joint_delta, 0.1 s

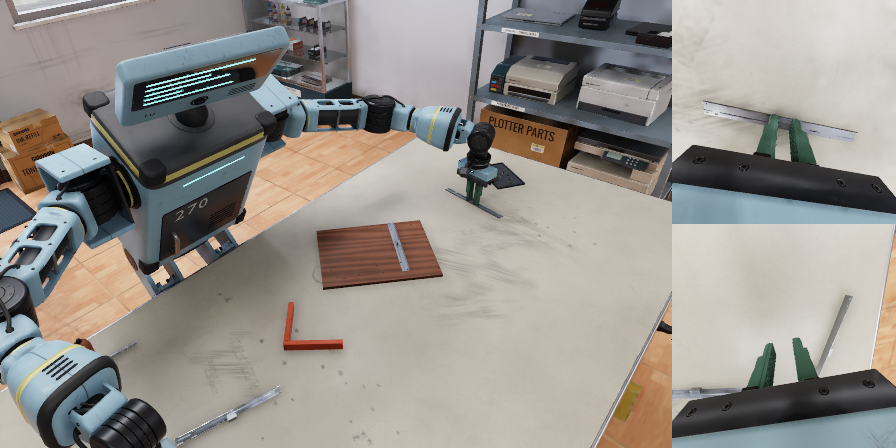R joints 122 52 -104 66 91 -83 14, 593 -475 67, -5 -10 -99, 1 -99 10, 25. L joints 93 69 -67 51 84 -82 60, 487 677 17, 0 0 -100, -98 19 0, 17. Torso joints 356. Base. Camera 1059 -503 851, -57 57 -59, 73 68 -5

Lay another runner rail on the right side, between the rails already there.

R487521506456486500529500 L500500500499500500500483 B500500500
